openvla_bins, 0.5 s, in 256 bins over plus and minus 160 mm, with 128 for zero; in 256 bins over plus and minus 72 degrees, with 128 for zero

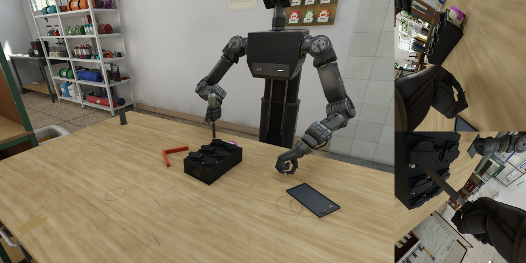R 30 -53 989, -75 44 -50, 67 45 -60, 0, tips 30 53 86, 17 30 59, 5 26 62, -7 23 59, -18 23 58. L 343 170 910, -6 99 9, 95 9 -30, 0, tips 15 -33 90, 16 -45 91, 5 -37 56, -8 -35 51, -18 -34 46. Base. Camera 577, -5 -91 -42

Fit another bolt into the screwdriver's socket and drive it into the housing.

185 133 104 138 121 103 0 128 128 128 128 128 128 128 128 128 128 128 128 128 128 128 115 102 192 101 135 145 0 128 128 128 128 128 128 128 128 128 128 128 128 128 128 128 128 128 128
